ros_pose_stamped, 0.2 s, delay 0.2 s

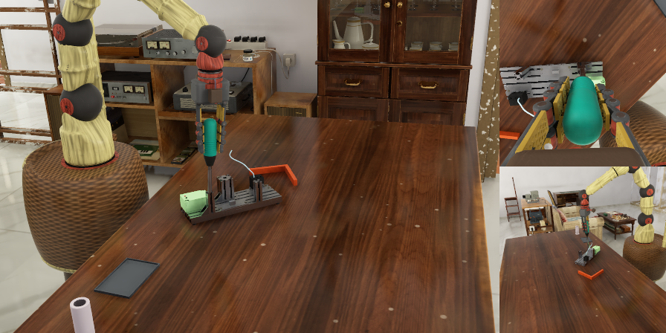R 510 -139 232, -6 -4 -100, -75 -66 8, 36. Base. Camera 1085 -1554 809, -29 87 -39, 95 29 -4
pose: {position: {x: 0.5105, y: -0.1385, z: 0.2324}, orientation: {x: 0.911, y: -0.411, z: -0.019, w: 0.033}}
gripper: {position: 0.0356}
base: {forward: 0.0000, left: 0.0000, turn_left: 0.000}

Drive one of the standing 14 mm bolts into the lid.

pose: {position: {x: 0.5009, y: -0.1476, z: 0.2323}, orientation: {x: 0.945, y: -0.327, z: -0.006, w: -0.001}}
gripper: {position: 0.0260}
